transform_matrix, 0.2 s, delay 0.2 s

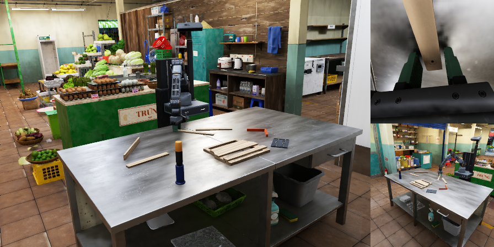R 423 -295 776, -1 0 -100, 52 -85 0, 38. Base. Camera 2202 -1342 1415, -81 51 -28, 54 84 -4
matrix: 0.854 0.521 -0.007 0.423 0.521 -0.854 0.000 -0.295 -0.006 -0.003 -1.000 0.776; gripper: 0.038
base: 0.000 0.000 0.000

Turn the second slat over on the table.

matrix: 0.849 0.528 -0.007 0.429 0.528 -0.849 0.000 -0.285 -0.006 -0.003 -1.000 0.798; gripper: 0.056
